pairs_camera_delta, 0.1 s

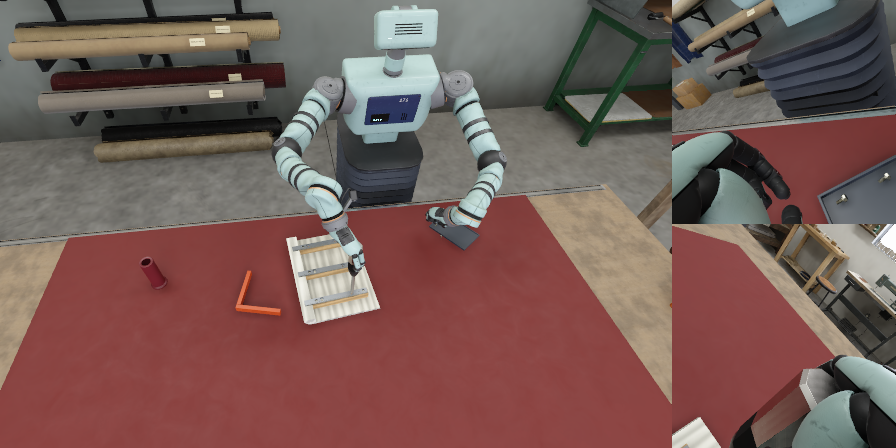R 48 94 955, 12 60 79, 47 67 -58, 26, tips 13 20 104, 18 59 105, 4 59 105. L 344 -2 1246, 15 48 87, 80 46 -39, 2, tips 15 -29 90, 15 -50 92, 6 -37 62. Base. Camera 981, 1 -66 -75

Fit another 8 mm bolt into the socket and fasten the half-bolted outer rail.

R: position x=+0 y=+0 z=+1 grip=-15 thumb thumb_x=+3 thumb_y=+22 thumb_z=-7 index index_x=-1 index_y=-20 index_z=-6 middle middle_x=+0 middle_y=-4 middle_z=-1 | L: position x=+0 y=+0 z=+0 grip=+1 thumb thumb_x=+0 thumb_y=+0 thumb_z=+0 index index_x=+1 index_y=+1 index_z=+0 middle middle_x=+0 middle_y=+0 middle_z=+0 | base forward=+0 left=+0 turn_left=+0.0
